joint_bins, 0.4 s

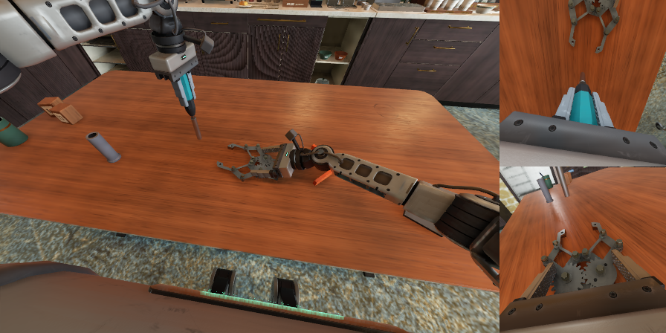R joints 51 30 -79 79 -62 27 -69, 494 26 793, 21 87 -45, 97 -24 0, 103. L joints 100 40 -93 76 -84 95 -66, 531 248 991, 0 1 -100, -98 20 0, 30. Torso joints 380. Base. Head 8 52. Camera 112 10 1246, 61 8 -79, 14 -99 0

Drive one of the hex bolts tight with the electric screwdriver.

128 128 128 128 128 128 128 238 122 76 131 95 128 124 155 47 128 128 128 128 128 128
